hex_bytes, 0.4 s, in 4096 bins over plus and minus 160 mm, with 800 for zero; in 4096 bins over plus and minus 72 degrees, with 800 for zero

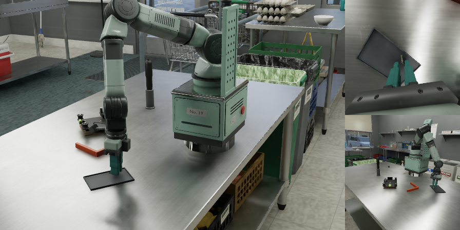R -201 690 1339, -5 100 1, 26 0 97, 15. Camera 713, -1 35 94, 100 2 0

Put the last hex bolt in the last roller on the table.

86B80C79980697F800D6D
